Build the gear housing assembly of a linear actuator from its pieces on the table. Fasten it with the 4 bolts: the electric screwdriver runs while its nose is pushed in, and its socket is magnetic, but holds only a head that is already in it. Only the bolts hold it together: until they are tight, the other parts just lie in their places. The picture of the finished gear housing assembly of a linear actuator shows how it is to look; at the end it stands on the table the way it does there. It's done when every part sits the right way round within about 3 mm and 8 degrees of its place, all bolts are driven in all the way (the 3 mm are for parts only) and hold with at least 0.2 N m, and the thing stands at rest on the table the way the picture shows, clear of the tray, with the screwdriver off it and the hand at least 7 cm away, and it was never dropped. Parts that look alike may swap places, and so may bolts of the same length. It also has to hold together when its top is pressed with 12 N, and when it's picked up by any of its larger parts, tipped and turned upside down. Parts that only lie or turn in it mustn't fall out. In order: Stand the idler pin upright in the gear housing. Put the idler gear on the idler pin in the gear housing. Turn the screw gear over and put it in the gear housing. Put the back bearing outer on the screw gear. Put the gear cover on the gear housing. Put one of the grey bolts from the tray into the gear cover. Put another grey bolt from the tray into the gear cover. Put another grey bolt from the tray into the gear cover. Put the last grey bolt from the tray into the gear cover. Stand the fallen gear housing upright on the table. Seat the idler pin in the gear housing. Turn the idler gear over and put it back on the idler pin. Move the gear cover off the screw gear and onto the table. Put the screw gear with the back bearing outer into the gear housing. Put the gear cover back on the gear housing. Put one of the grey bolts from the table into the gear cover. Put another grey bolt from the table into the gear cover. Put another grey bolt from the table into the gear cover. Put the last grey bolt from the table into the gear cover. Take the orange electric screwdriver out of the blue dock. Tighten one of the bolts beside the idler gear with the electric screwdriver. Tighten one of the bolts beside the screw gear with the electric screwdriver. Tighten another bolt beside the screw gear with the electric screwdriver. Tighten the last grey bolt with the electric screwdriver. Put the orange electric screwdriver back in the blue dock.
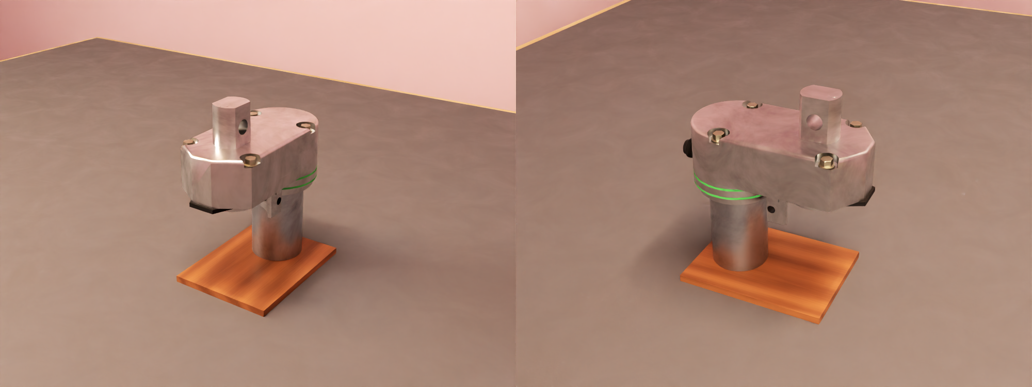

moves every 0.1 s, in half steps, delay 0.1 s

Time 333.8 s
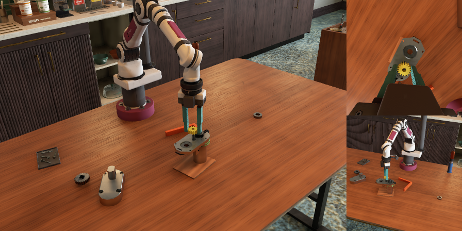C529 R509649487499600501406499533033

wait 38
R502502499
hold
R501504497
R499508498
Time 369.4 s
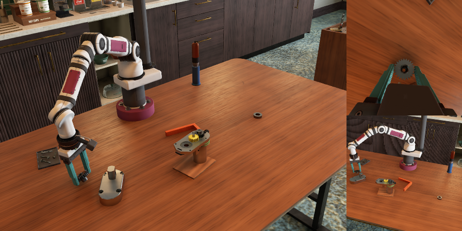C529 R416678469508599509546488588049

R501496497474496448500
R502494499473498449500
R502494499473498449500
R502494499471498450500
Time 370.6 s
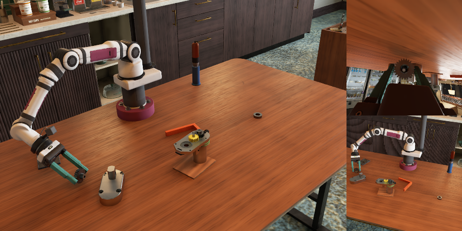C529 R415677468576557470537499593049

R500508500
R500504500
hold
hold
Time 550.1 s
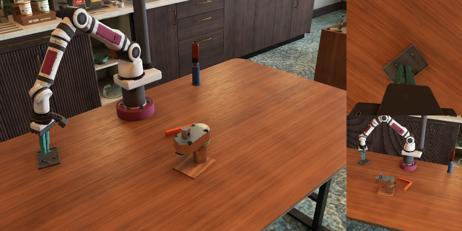C529 R373675506480598506536501593004

R580454485474496493500
R591452483472494489500
R598454483472494485500
R602458481473494484500
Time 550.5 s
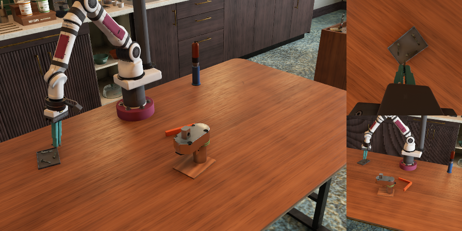C529 R389665503484598489533516593004

R600462482474494481500
R595464485476494480500
R590466486477494479500
R592468485480492479500
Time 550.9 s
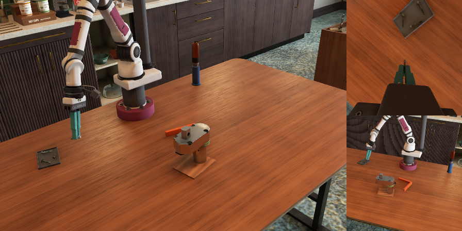C529 R409657500495595470533530590004

R596470484481492477500
R603472483482492471500
R608472484483490468500
R613470484483488466500
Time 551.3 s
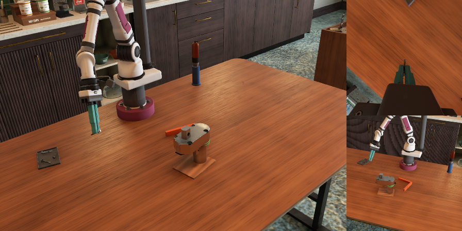C529 R428651497511590457534537587004

R615470487485488465500
R615468487487488464500
R613468488490488461500
R613470488493486459500
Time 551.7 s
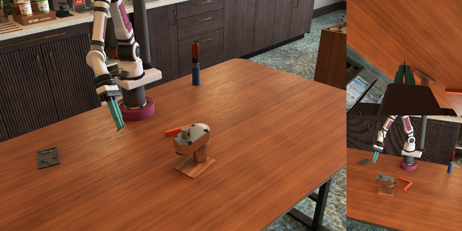C529 R452646494533580450536538585004

R613474488496484460500
R611476489498484459500
R610480490501484460500
R608482491503484460500
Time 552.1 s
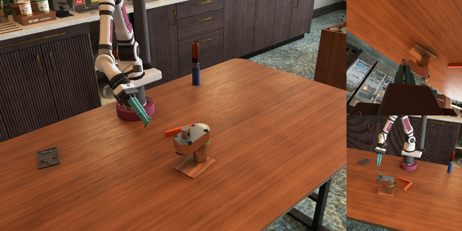C529 R475640491558566452537531588004

R609484493508482460500
R607488494511480460500
R604492496512480462500
R597496496511482465500
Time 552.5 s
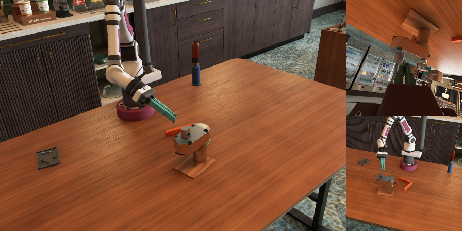C529 R497638489579550464532517593004

R583498497512484471500
R568502495511486476500
R549506495508490483500
R532512499506494487500
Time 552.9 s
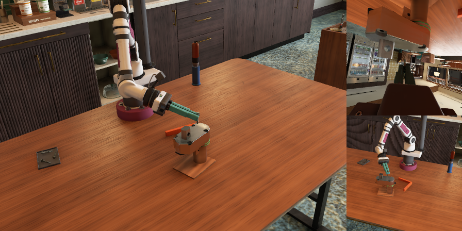C529 R515637488591535478523503597004

R518520498503496493500
R509524499
R503524498
R502518499500500500500
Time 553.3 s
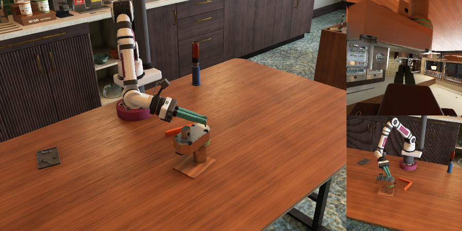C529 R519640488594530482519499598004

R500510500
hold
hold
hold
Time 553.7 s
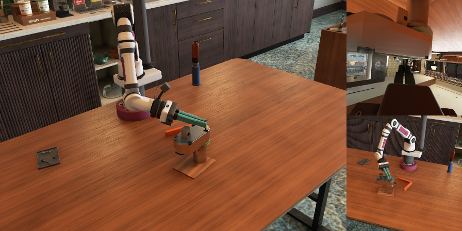C529 R520644488594530482519499598004

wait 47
R501502502
hold
R499504503
R499506503
R500508500
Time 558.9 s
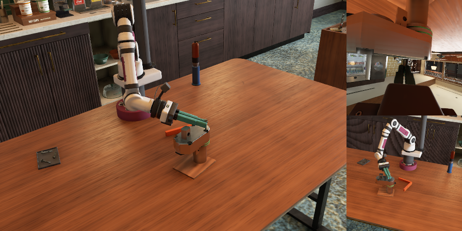C529 R520644488594530482519499598004

R500510500
R500508500
R500504500
R502502499
